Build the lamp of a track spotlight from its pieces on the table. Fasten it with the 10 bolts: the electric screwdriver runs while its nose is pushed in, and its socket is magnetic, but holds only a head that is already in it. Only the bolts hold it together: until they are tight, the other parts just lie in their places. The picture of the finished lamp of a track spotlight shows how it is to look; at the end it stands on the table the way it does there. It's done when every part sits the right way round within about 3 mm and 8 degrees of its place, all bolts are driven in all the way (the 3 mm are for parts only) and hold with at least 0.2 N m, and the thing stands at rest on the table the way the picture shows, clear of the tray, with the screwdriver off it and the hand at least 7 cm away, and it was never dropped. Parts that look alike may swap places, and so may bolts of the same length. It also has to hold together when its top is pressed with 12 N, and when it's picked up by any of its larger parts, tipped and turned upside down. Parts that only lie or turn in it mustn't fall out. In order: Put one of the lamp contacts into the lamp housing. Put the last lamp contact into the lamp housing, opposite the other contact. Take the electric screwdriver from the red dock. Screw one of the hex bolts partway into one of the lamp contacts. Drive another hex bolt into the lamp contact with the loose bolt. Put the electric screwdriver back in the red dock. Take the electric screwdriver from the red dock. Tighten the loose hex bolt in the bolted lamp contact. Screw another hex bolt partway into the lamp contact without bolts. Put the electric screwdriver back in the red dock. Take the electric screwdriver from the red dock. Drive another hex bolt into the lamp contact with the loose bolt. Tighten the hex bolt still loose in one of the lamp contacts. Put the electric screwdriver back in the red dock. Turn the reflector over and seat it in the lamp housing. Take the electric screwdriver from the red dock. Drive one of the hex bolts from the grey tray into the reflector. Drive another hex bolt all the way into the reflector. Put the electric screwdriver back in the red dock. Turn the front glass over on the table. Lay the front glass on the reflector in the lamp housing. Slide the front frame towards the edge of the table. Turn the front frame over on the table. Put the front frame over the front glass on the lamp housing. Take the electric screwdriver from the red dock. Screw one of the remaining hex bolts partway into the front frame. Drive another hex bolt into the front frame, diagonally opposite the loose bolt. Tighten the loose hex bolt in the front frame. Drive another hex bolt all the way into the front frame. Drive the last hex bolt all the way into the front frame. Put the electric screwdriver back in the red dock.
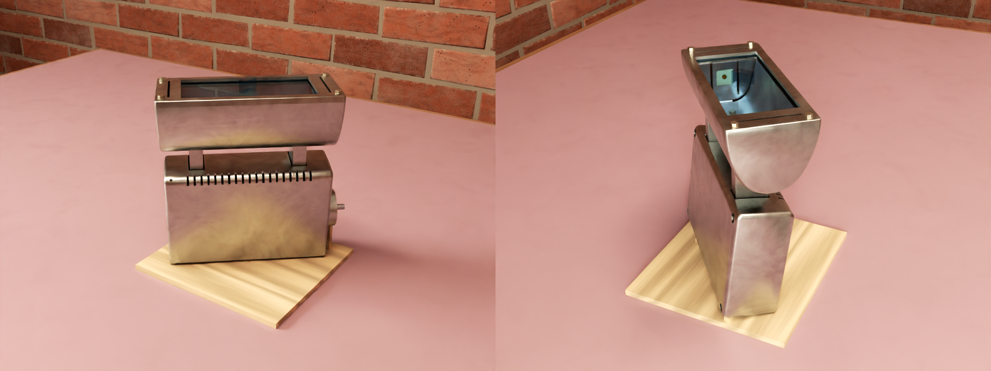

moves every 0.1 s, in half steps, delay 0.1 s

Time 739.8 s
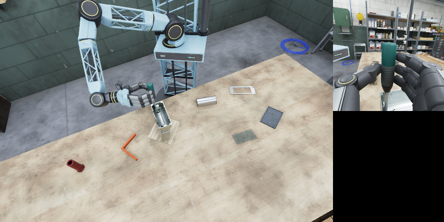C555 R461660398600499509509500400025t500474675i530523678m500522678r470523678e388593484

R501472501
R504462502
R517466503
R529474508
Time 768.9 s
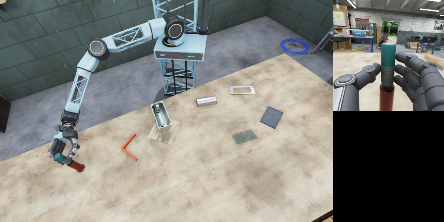C555 R342697325524498403403500476030t500471676i530524678m500525678r470525678e379643478

Rt500495500i500506500m500506500r500506500
Rt500490500i500510500m500510500r500509500
Rt500489500i500511500m500511500r500511500
Rt500493500
Rt500497500r500504500
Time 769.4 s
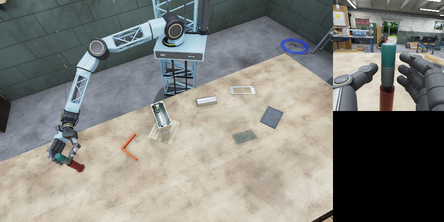C555 R342697325524498403403500476050t500462676i530535678m500535679r470535678e379643478

hold
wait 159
R500500503t500499500i500501500m500501500r500501500
R498500510
R496498520m500502500r500502500
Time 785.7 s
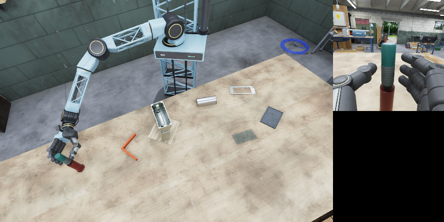C555 R342697326524498403403500476053t500461676i530537678m500537679r470537678e379642479

R492494535t500497500i500503500m500503500r500503500
R488490549t500499500i500501500m500501500r500501500
R485482557t500495500i500505500m500504500r500504500
R485476555t500498500i500501500m500501500r500501500
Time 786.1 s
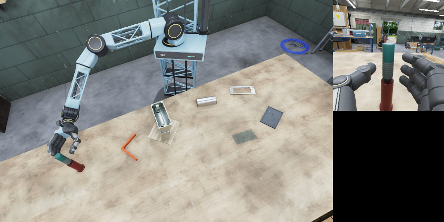C555 R339695335523498403403500477057t500459676i530539678m500539679r470539678e376638487

R490476542t500495500i500504500m500504500r500505500
R495482527i500503500
R497490514r500503500
R498496504m500502500
